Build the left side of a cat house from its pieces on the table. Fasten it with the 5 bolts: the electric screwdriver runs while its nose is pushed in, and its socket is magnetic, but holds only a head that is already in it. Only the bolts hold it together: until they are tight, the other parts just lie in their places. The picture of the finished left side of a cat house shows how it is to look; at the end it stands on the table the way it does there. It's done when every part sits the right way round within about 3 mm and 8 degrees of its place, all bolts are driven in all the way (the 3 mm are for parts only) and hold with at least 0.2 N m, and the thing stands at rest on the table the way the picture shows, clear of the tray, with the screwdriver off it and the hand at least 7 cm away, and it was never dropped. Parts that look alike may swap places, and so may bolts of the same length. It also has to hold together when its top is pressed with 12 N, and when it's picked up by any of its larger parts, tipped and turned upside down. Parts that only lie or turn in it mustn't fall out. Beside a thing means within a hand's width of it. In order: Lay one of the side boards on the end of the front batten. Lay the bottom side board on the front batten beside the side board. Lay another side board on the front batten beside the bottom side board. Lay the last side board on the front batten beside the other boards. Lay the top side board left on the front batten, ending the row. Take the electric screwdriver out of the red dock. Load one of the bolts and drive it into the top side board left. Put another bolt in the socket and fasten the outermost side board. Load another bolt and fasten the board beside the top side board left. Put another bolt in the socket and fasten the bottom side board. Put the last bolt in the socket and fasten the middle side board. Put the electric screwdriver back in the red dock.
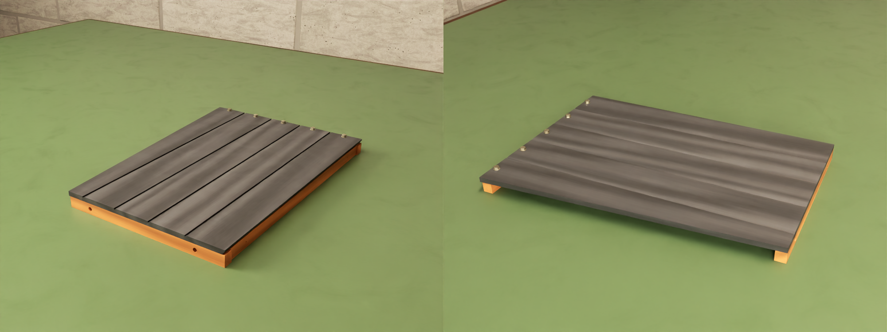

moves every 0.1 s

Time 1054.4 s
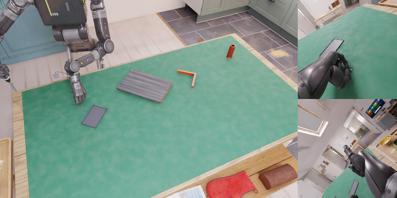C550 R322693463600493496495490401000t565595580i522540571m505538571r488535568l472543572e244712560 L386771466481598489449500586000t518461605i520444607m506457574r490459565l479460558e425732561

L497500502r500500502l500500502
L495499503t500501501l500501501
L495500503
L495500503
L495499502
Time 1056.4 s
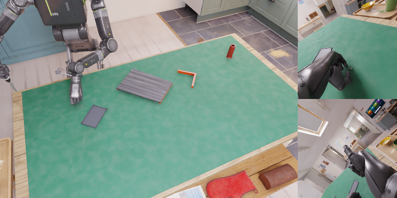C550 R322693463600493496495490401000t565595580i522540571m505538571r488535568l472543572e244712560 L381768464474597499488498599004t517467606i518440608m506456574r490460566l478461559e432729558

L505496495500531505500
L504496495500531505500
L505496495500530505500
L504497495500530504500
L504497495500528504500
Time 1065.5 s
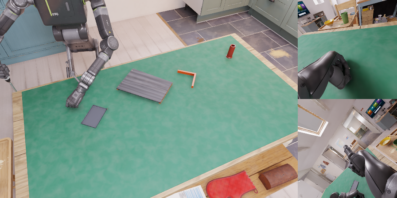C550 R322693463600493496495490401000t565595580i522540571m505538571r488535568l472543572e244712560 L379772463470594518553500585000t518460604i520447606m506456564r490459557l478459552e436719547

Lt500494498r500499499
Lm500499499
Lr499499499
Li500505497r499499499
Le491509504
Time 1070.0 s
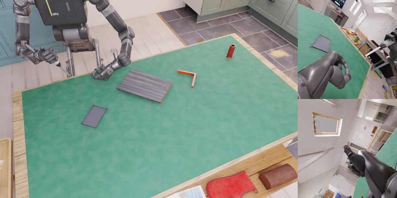C550 R379682493586455522517485403000t564595580i522540571m505538571r488535568l472543572e282737560 L410741500407531518515488598000t518459605i519447607m506455562r490457556l478458551e460730594

R548490527500494491500 L499499500500500500500
R541491525500495492500 L499499500
R530493519499496494500e534506509
R518496512499497497500
R507498505
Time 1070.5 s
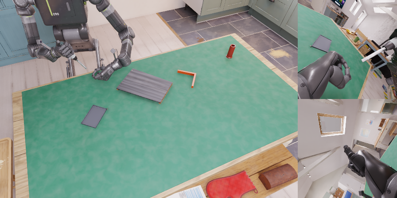C550 R395678503579446528522483404000t564595580i522540571m505538571r488535568l472543572e302741564 L410741500407531518515488598000t518459605i519447607m506455562r490457556l478458551e460730594

R501498502
R499498500500500500500
hold
R499499500
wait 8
Lt501487492
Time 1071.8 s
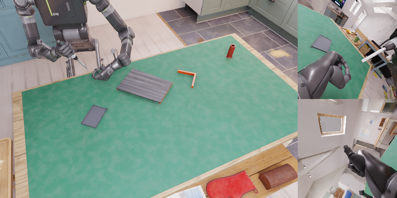C550 R395678503579446528522483404000t564595580i522540571m505538571r488535568l472543572e302741564 L410741500407531518515488598000t518459605i519447607m506455562r490457556l478458551e460730594

hold
hold
Li503513491
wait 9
L498497500498496500500
L496494501494490499500
L493491502490483499500
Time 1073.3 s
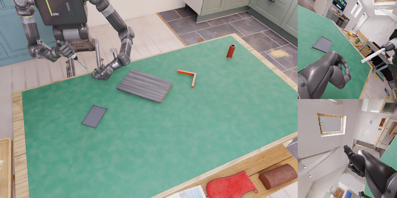C550 R395678503579446528522483404000t564595580i522540571m505538571r488535568l472543572e302741564 L410741500406532511509492599000t518459605i519447607m506455562r490457556l478458551e459731597

L492489503487477499500
L492488503486475498500
L491487503485474498500
L491487501488480499500
L492488499493488500500
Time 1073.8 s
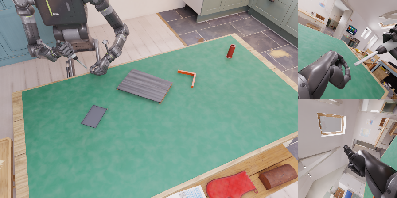C550 R395678503579446528522483404000t564595580i522540571m505538571r488535568l472543572e302741564 L407735499411532467470514594000t518459605i519447607m506455562r490457556l478458551e448737616

L494491498497495500500
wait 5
R499499500
hold
hold
hold
hold
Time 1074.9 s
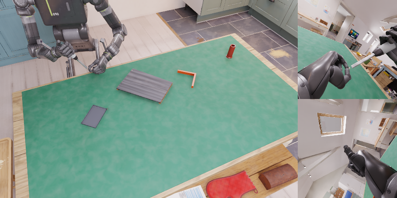C550 R395678503579446528522483404000t564595580i522540571m505538571r488535568l472543572e302741564 L406733499413531462466517593000t518459605i519447607m506455562r490457556l478458551e445738617

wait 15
L498498499
L497496499
L496495499
L496496499
L497497499
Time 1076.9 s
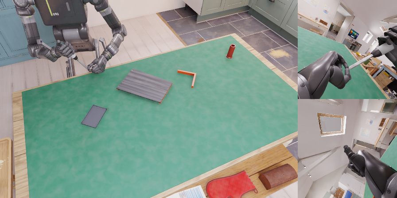C550 R395678503579446528522483404000t564595580i522540571m505538571r488535568l472543572e302741564 L405731498413531462466517593000t518459605i519447607m506455562r490457556l478458551e444738616

L498498500
L499498500
hold
hold
Lt502488493
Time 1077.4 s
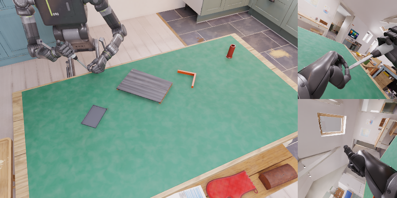C550 R395678503579446528522483404000t564595580i522540571m505538571r489535568l472543572e302741564 L405731498413531462466517593000t518459605i519447607m506455562r490457556l478458551e444738616

hold
hold
R499499500500500499500
L499499498
L499499497
L498499497
